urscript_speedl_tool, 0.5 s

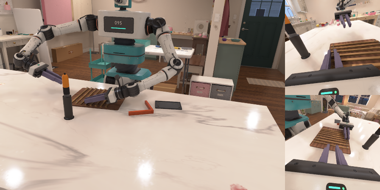R -459 398 1193, 90 44 -5, -6 0 -100, 25. L -283 463 1069, -96 29 5, 6 1 100, 13. Base. Camera 495, 1 37 93, 100 -4 0

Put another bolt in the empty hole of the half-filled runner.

speedl(in_tool([0.000, 0.000, 0.000, 0.00, 0.00, 0.00]), a=5) # right
rq_move(206) # right
speedl(in_tool([0.037, 0.019, -0.082, -0.19, -0.19, 0.24]), a=5) # left
rq_move(223) # left
set_base([0.000, 0.000, 0.000])
